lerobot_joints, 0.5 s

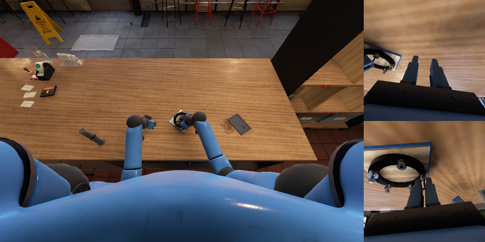R joints -19 3 92 25 -70 -44, 496 22 54, 28 51 -81, -87 50 2, 11. L joints 3 -7 110 11 -78 -23, 485 195 75, 43 -16 -89, 34 94 0, 28. Torso joints 699. Base. Head 0 62. Camera 94 0 846, 47 0 -88, 0 -100 0
{"right_j1.pos": -19.2, "right_j2.pos": 3.2, "right_j3.pos": 92.2, "right_j4.pos": 24.7, "right_j5.pos": -69.8, "right_j6.pos": -43.9, "right_grip.pos": 11, "left_j1.pos": 2.7, "left_j2.pos": -6.9, "left_j3.pos": 109.9, "left_j4.pos": 10.6, "left_j5.pos": -78.4, "left_j6.pos": -22.6, "left_grip.pos": 30, "t1.pos": 699.0, "forward.pos": 0.0, "left.pos": 0.0, "turn_left.pos": 0.0, "pan.pos": 0.0, "tilt.pos": 62.1}

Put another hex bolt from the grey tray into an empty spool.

{"right_j1.pos": -19.2, "right_j2.pos": 3.3, "right_j3.pos": 91.6, "right_j4.pos": 24.8, "right_j5.pos": -69.3, "right_j6.pos": -44.2, "right_grip.pos": 0, "left_j1.pos": 2.7, "left_j2.pos": -6.9, "left_j3.pos": 109.8, "left_j4.pos": 10.6, "left_j5.pos": -78.4, "left_j6.pos": -22.7, "left_grip.pos": 30, "t1.pos": 699.0, "forward.pos": 0.0, "left.pos": -0.1, "turn_left.pos": 0.0, "pan.pos": 0.1, "tilt.pos": 62.2}
